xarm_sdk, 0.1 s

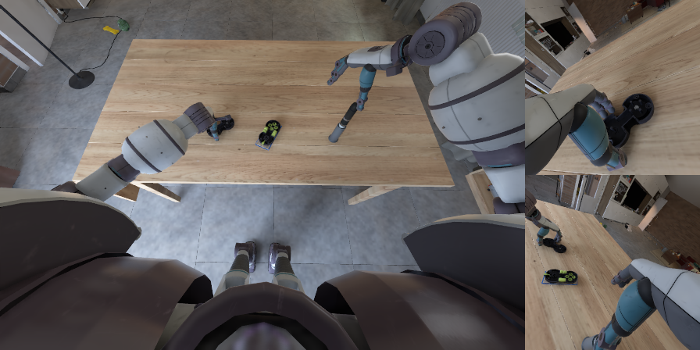R 601 -254 1055, 0 0 -100, 83 56 0, 119, tips 22 -14 152, 33 125 155, 9 130 155. L 618 273 782, 0 0 -100, -92 -40 0, 86, tips 22 -5 153, 34 -112 155, 9 -111 154. Base. Camera 108 3 1504, 36 2 -93, 6 -100 0
right.set_servo_cartesian([600.9, -253.9, 1055.3, 179.9, -0.2, 124.3])
right.set_gripper_position(850)
right.move_thumb(21.6, -13.6, 151.9)
right.move_index(33.5, 124.9, 155.2)
right.move_middle(9.2, 129.9, 154.7)
left.set_servo_cartesian([617.7, 272.7, 781.6, 180.0, 0.1, -66.6])
left.set_gripper_position(615)
left.move_thumb(21.6, -5.4, 152.9)
left.move_index(33.7, -112.2, 154.6)
left.move_middle(8.7, -111.4, 154.4)
base.move(0.0, 0.0, 0.0)

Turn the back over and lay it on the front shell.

right.set_servo_cartesian([601.1, -254.0, 1055.3, 179.9, -0.2, 124.3])
right.move_thumb(21.7, -13.5, 152.1)
right.move_index(33.8, 129.7, 153.4)
right.move_middle(9.3, 130.0, 155.0)
left.set_servo_cartesian([617.7, 272.8, 781.7, 180.0, 0.0, -66.5])
left.set_gripper_position(479)
left.move_thumb(21.6, -16.4, 152.9)
left.move_index(33.7, -101.6, 154.6)
left.move_middle(8.7, -100.9, 154.4)
